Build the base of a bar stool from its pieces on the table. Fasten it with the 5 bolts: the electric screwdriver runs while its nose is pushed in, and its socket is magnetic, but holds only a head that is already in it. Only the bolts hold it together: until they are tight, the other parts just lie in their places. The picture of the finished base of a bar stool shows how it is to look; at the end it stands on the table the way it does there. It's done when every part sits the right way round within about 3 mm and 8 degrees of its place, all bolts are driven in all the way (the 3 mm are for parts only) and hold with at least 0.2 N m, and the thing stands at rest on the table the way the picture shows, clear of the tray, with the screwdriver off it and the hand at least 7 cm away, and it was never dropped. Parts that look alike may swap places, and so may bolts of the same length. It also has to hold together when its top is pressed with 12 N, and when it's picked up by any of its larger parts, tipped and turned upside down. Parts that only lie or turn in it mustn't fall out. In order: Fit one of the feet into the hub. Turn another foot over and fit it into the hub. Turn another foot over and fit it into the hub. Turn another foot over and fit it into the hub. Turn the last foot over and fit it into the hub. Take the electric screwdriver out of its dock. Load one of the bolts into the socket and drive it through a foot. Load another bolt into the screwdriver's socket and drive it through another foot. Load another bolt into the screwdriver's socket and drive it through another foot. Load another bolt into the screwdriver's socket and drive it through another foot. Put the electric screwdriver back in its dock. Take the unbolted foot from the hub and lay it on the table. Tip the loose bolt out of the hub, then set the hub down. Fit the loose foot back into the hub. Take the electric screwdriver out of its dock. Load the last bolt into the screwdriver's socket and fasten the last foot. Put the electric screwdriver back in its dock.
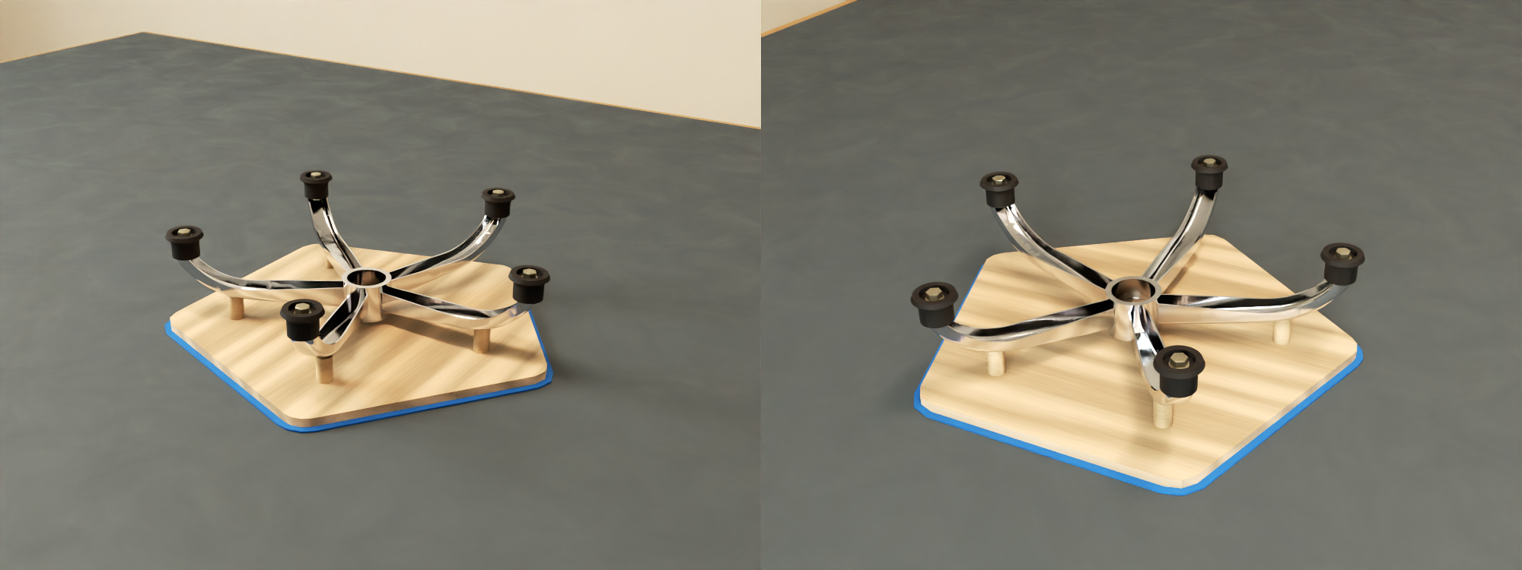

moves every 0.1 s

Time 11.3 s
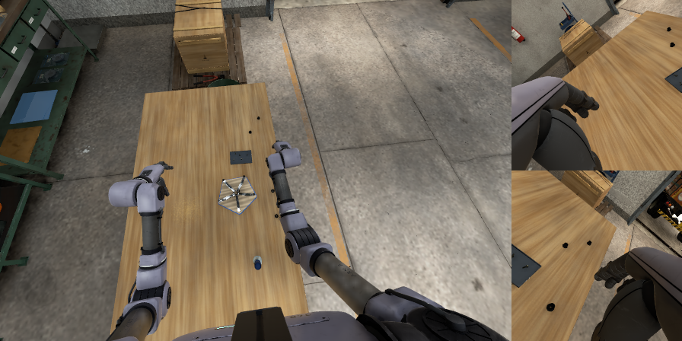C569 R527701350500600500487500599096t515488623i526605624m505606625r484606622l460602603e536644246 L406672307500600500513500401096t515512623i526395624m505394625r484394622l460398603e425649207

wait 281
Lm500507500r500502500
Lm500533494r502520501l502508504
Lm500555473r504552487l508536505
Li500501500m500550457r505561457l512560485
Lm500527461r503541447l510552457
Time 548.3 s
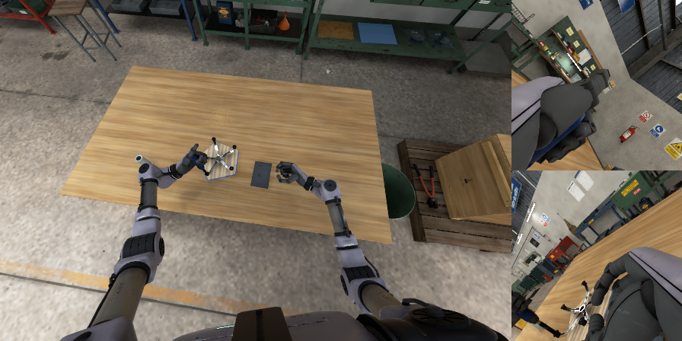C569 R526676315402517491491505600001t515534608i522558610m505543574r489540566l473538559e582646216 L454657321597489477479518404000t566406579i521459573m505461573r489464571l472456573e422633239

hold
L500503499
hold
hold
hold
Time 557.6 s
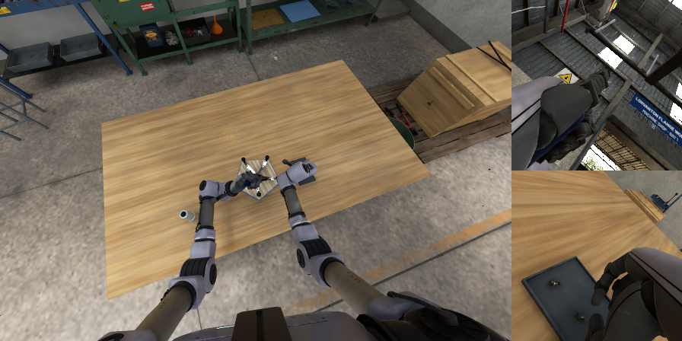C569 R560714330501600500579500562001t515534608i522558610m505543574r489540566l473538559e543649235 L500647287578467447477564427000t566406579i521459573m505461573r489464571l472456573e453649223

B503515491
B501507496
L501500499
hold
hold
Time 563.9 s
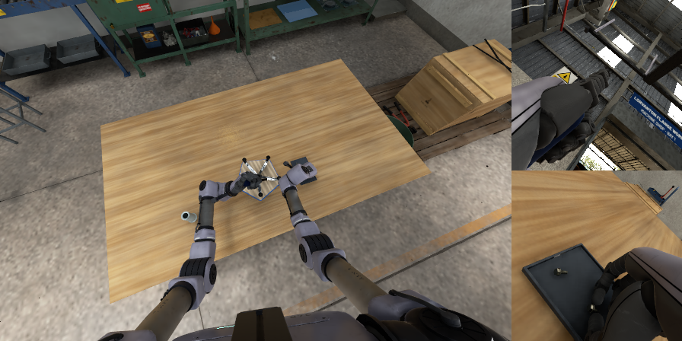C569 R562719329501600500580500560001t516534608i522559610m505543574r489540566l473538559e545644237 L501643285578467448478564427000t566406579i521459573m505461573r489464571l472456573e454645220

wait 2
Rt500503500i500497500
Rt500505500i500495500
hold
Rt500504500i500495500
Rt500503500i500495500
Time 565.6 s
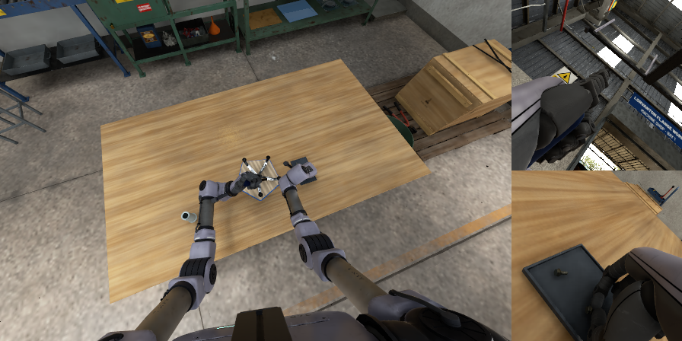C569 R562719329500600500580500560000t515541608i521552609m505543567r489541559l473538554e545644237 L501643285578467448478564427000t566406579i521459573m505461573r489464571l472456573e454645220

Rm500500497l500501498
Rm500501498r500501498l500501498
Rm500501498r500501498
Rm500501499r500501499l500501499
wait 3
R500500500
R500498500 L500498501
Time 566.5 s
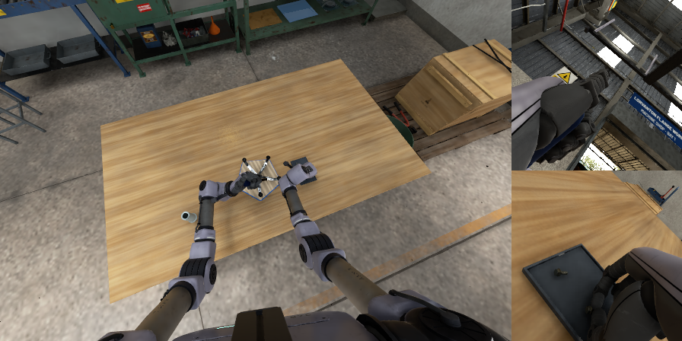C569 R562719329500600500580500560000t515541607i521552609m505545564r488542557l472540552e545644237 L501643285578467448478564427000t566406579i521459573m505461573r489464571l472456573e454645220

R500496500 L499498501
R499492500 L499498501
R498490499500500501500t502502499i500496497m500500501r500500501 L499498501
R497488499501499503500m500500502l500500501 L499498500501500500500
R494487498503497505500r500499502 L499499500
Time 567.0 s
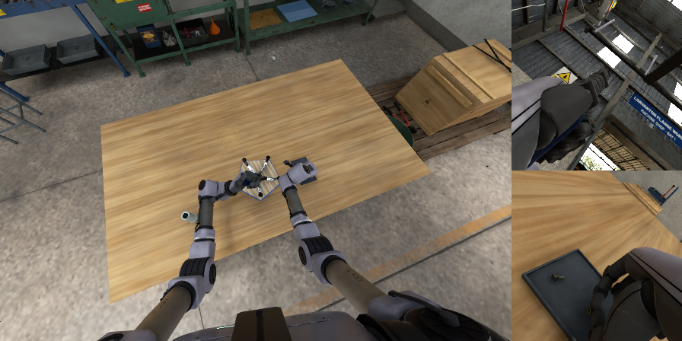C569 R562715329499600501580501561000t515540608i521552609m505544565r488542557l472540552e545645234 L501642286578467448478565427000t566406579i521459573m505461573r489464571l472456573e453645220

R490485496505495508500t502503499i500496498m500500502l500499502
R485484493507493511500
R482484492508492513500r500500501
R481486493508491514500
R480486493509491514500
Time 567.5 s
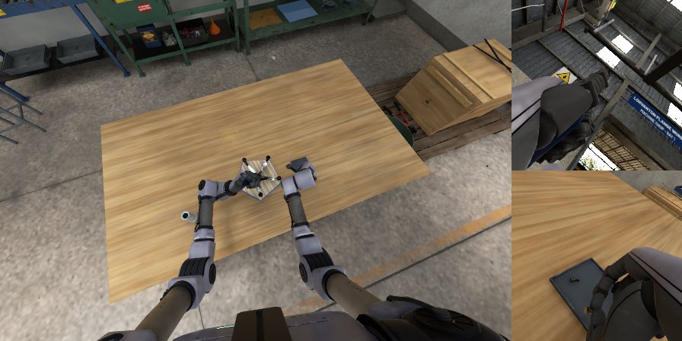C569 R553706326478597511570508571000t515540608i521552609m505544566r488542559l473539554e545648222 L501642286578467447478565427000t566406579i521459573m505461573r489464571l472456573e453645221

R480486492509491514500
R480487492508491515500
R479488493508491515500
R480490494509492514500
R480493493509491515500
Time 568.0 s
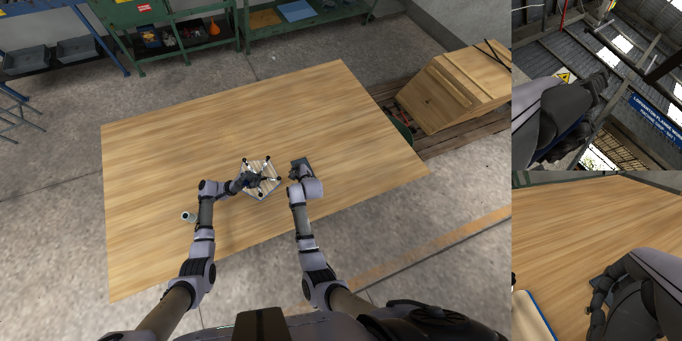C569 R541699323452585521556511582000t515540608i521552609m505545566r488542559l473539554e546649211 L501642286578467447478565427000t566406579i521459573m505461573r489464571l472456573e453645221

R481495493508491515500
R482495494509491515500
R481496494509491515500
R481497493509491515500
R481497493508491515500
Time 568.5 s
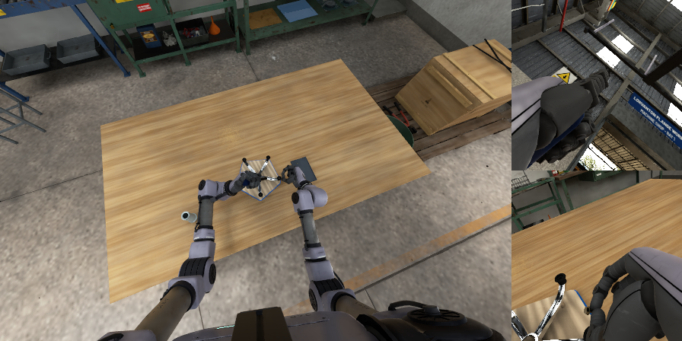C569 R530696319429566523538509592000t515540608i521552609m505545566r488542559l473539554e551649205 L501642286578467447478565427000t566406579i521459573m505461573r489464571l472456573e453645221

R480497493508491515500
R481498493508491514500
R482498492508491514500
R482497492507492513500
R484494493506494510500
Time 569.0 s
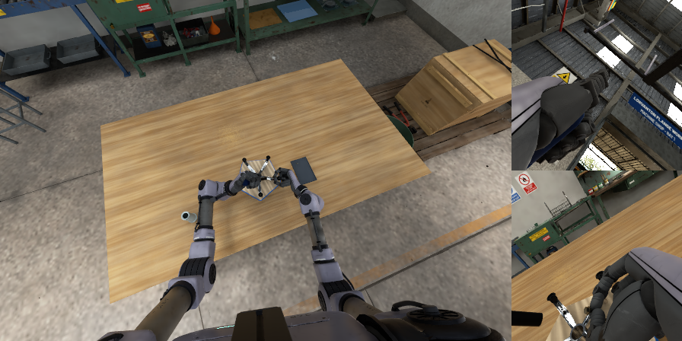C569 R519693315412543519522503597000t515540608i521552609m505544566r488542559l473539554e558649204 L501642286578467448479565427000t566406579i521459573m505461573r489464571l472456573e453645221

R486492494504496507500i500496497
R490492495502497504500
R494493497
R497496499
R498498500
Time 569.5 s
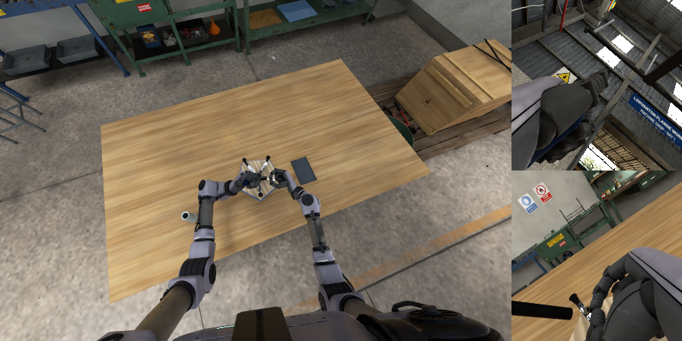C569 R514689313408536517518500598000t516540608i521552609m505544566r488542559l473539554e557649203 L501642286578467448479565427000t566406579i521459573m505461573r489464571l472456573e453645221

hold
R500500500
hold
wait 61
R500500500499499500500
R499500500498495498500
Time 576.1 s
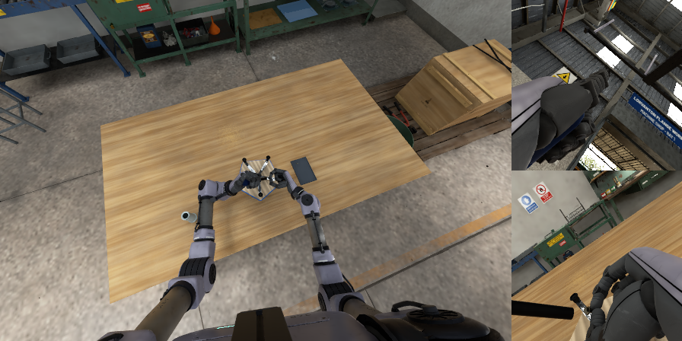C569 R513689312408536516517501598000t516540608i521552609m505544566r488542559l473539554e557649203 L501642286578467448479565427000t566406579i521459573m505461573r489464571l472456573e453645221

R498500501496491496500
R498500502493487494500
R498500502492485494500
R497500502492484493500
R496499502492483493500
